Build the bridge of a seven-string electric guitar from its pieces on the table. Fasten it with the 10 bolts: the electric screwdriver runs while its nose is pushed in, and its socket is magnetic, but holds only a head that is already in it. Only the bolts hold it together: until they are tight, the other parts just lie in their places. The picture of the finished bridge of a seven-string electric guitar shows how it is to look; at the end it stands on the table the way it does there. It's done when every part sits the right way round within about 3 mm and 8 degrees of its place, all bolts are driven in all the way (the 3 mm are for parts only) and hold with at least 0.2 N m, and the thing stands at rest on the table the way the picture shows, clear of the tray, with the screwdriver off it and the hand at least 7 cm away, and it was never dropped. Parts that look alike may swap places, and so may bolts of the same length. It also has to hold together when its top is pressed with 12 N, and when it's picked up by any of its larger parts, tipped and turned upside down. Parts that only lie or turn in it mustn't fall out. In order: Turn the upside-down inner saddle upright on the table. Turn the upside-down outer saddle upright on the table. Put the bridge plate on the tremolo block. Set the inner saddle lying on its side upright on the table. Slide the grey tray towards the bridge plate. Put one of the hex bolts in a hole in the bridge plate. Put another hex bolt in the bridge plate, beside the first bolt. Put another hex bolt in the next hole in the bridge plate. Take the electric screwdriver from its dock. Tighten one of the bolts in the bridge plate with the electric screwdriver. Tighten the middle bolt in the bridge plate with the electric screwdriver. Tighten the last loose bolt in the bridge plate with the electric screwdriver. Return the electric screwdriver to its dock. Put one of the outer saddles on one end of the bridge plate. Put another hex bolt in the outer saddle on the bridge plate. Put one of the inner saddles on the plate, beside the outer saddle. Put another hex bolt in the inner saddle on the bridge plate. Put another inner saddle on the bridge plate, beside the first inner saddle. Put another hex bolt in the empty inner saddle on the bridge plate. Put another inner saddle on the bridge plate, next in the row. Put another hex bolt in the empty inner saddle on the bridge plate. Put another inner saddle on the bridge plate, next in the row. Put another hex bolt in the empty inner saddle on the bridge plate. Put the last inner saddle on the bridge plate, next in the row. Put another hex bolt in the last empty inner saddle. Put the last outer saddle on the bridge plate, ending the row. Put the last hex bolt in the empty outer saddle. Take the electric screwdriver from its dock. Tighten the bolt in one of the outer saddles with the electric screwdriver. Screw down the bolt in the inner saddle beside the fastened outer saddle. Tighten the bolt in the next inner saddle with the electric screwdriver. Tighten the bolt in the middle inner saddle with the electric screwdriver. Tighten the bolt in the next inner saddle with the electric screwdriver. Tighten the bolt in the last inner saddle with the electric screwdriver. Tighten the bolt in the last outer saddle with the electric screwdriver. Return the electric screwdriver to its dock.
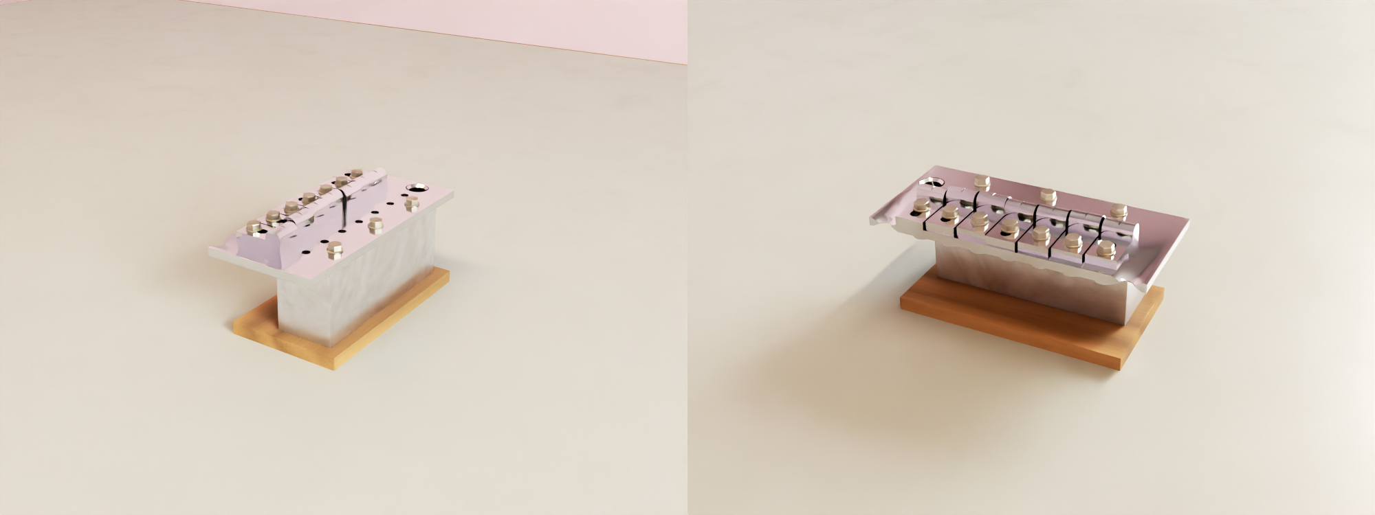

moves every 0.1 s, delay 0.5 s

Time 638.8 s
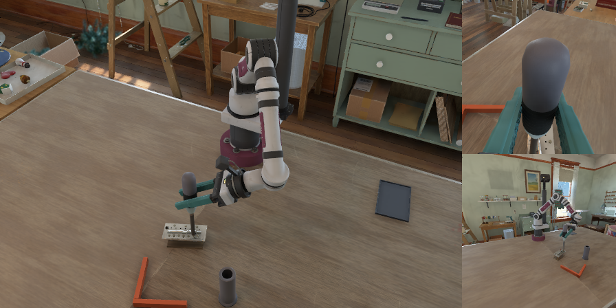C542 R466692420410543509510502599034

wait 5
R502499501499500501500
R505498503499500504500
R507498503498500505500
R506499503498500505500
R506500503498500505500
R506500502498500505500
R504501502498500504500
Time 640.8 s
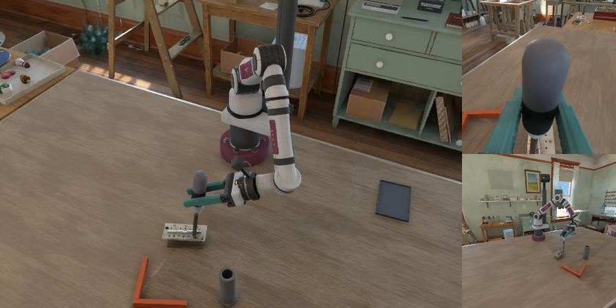C542 R471692422405532507510508599034

R499504500
R498504499501500497500
R495505498502500495500
R493505497502500494500
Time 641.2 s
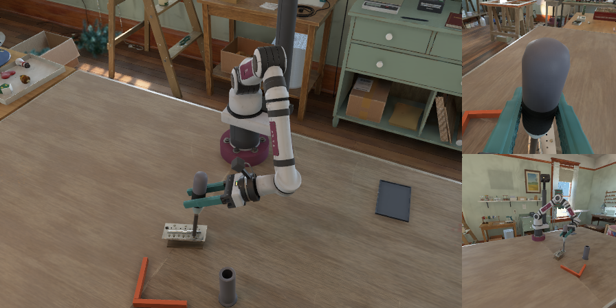C542 R471692422405531507510509599034

R492503497502500495500
R493503497502500494500
R494503497502500494500
R496503498501500496500
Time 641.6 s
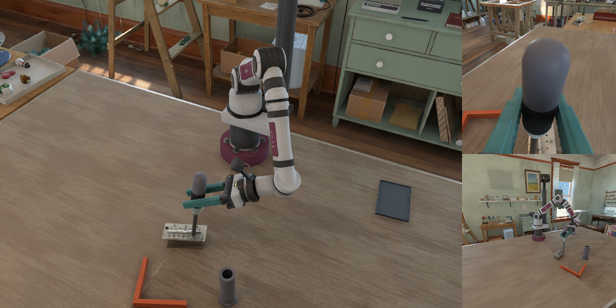C542 R470693422405532507510508599034

R498503499
hold
hold
hold
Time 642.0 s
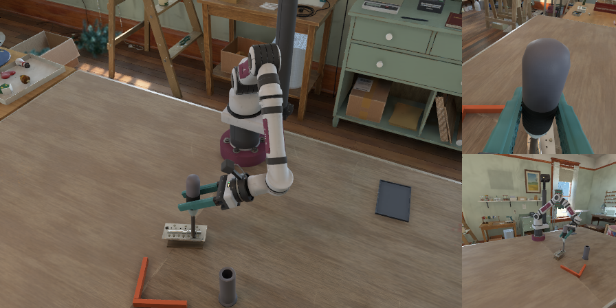C542 R467694421408539509511503599034

hold
hold
hold
R500503500
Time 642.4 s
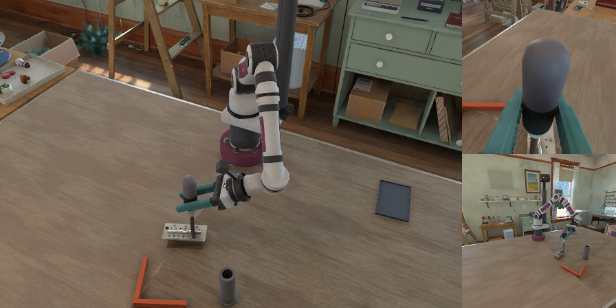C542 R466694420410543509511501599034

hold
R500503499
hold
hold
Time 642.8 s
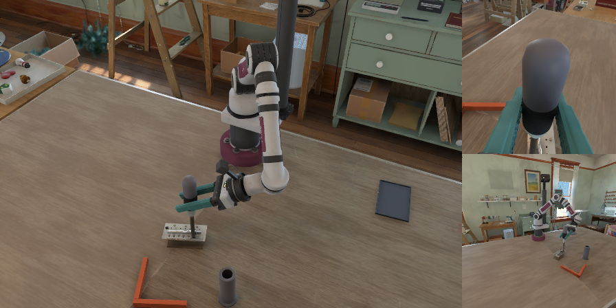C542 R466694420410543509511501599034

R499503500
hold
R500503500
R500503500
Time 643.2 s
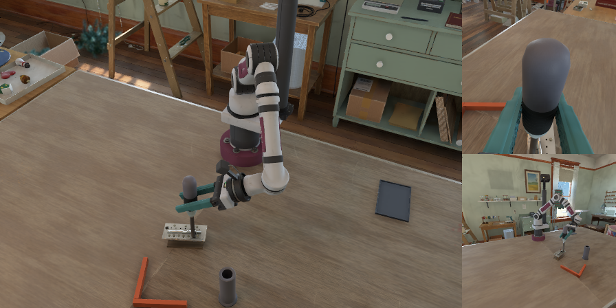C542 R466694420410543509511501599034

R500504500
hold
R500504501
hold
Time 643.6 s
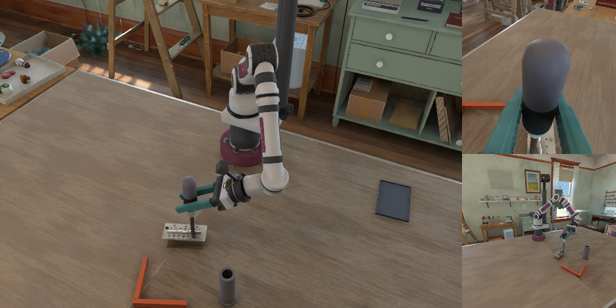C542 R466695420410543509511501599034

R500505500
R500505500500500499500
hold
hold
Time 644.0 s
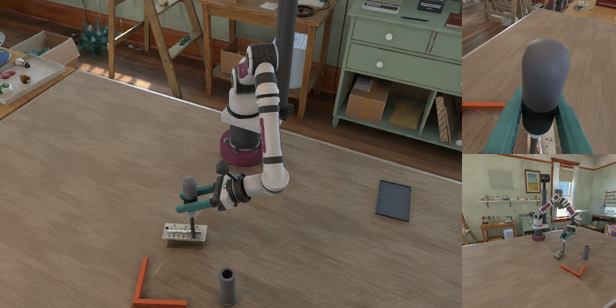C542 R466695420410543509511501599034

hold
hold
hold
hold
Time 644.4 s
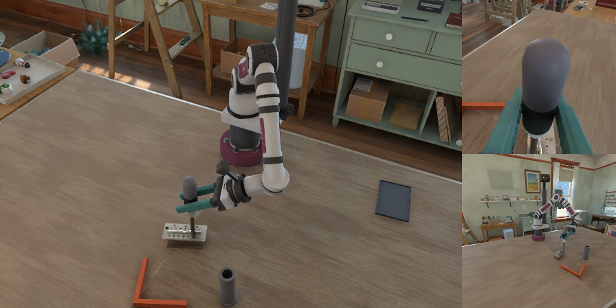C542 R466695420410542509511501599034

hold
R500504500
hold
hold
